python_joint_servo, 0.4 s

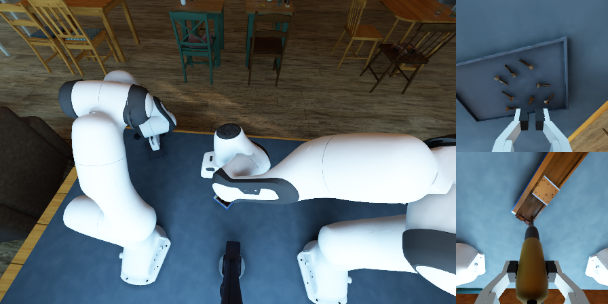R joints 9 -12 53 144 14 44 50, 272 37 225, 0 -1 -100, 4 -100 1, 34. L joints 4 32 -15 127 20 23 -97, 586 477 29, 0 0 -100, 94 33 0, 9. Camera -87 7 904, 58 5 -81, 9 -100 0
right.servo_j([0.160, -0.211, 0.930, 2.516, 0.240, 0.772, 0.868])
right.gripper.move(0.034)
left.servo_j([0.078, 0.563, -0.257, 2.211, 0.348, 0.410, -1.700])
left.gripper.move(0.009)

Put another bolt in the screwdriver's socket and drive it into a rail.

right.servo_j([0.193, -0.281, 0.881, 2.486, 0.291, 0.859, 0.825])
right.gripper.move(0.000)
left.servo_j([0.059, 0.581, -0.237, 2.209, 0.345, 0.390, -1.742])
